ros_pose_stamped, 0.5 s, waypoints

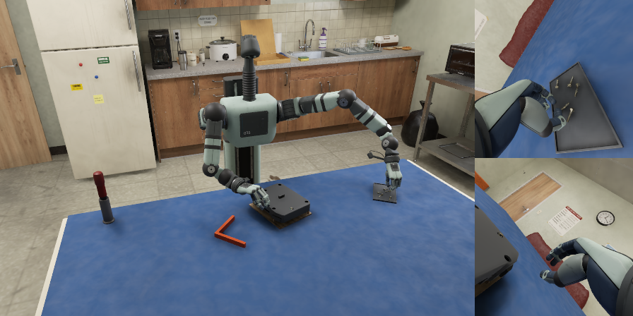R 621 -116 862, 60 35 -72, 62 36 70, 18, tips 13 24 105, 20 55 105, 5 54 106, -8 34 56. L 549 503 781, -1 0 -100, -97 23 1, 4, tips 14 -27 91, 15 -52 92, 5 -36 62, -8 -34 56. Base. Camera 1668 -482 1615, -87 22 -44, 26 96 -3
right_pose: {position: {x: 0.6210, y: -0.1164, z: 0.8619}, orientation: {x: 0.460, y: 0.804, z: 0.326, w: 0.187}}
right_gripper: {position: 0.0183}
right_thumb: {thumb_x: 0.0127, thumb_y: 0.0237, thumb_z: 0.1045}
right_index: {index_x: 0.0202, index_y: 0.0548, index_z: 0.1052}
right_middle: {middle_x: 0.0054, middle_y: 0.0544, middle_z: 0.1057}
right_ring: {ring_x: -0.0084, ring_y: 0.0337, ring_z: 0.0556}
left_pose: {position: {x: 0.5490, y: 0.5033, z: 0.7811}, orientation: {x: 0.620, y: -0.784, z: -0.001, w: 0.003}}
left_gripper: {position: 0.0041}
left_thumb: {thumb_x: 0.0143, thumb_y: -0.0273, thumb_z: 0.0908}
left_index: {index_x: 0.0148, index_y: -0.0517, index_z: 0.0919}
left_middle: {middle_x: 0.0054, middle_y: -0.0363, middle_z: 0.0620}
left_ring: {ring_x: -0.0082, ring_y: -0.0335, ring_z: 0.0556}
base: {forward: 0.0000, left: 0.0000, turn_left: 0.000}

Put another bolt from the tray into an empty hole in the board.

right_pose: {position: {x: 0.6210, y: -0.1164, z: 0.8619}, orientation: {x: 0.461, y: 0.804, z: 0.327, w: 0.187}}
right_thumb: {thumb_x: 0.0128, thumb_y: 0.0235, thumb_z: 0.1046}
right_index: {index_x: 0.0205, index_y: 0.0549, index_z: 0.1054}
right_middle: {middle_x: 0.0054, middle_y: 0.0551, middle_z: 0.1055}
right_ring: {ring_x: -0.0087, ring_y: 0.0337, ring_z: 0.0559}
left_pose: {position: {x: 0.5509, y: 0.5047, z: 0.7566}, orientation: {x: 0.620, y: -0.784, z: -0.001, w: 0.003}}
left_gripper: {position: 0.0038}
left_index: {index_x: 0.0148, index_y: -0.0509, index_z: 0.0921}
left_middle: {middle_x: 0.0053, middle_y: -0.0363, middle_z: 0.0616}
left_ring: {ring_x: -0.0081, ring_y: -0.0335, ring_z: 0.0557}
base: {forward: -0.0001, left: 0.0001, turn_left: 0.000}
